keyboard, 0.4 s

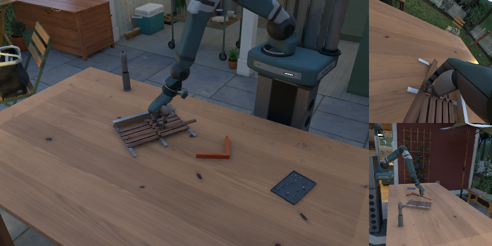R -105 790 1171, 13 99 -7, -97 11 -20, 0, tips 15 38 124, 16 54 125, 7 45 63. Base. Camera 880, -1 55 83, 100 1 0

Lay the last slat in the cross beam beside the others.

> d3 f19 s3 i5 q12 j8
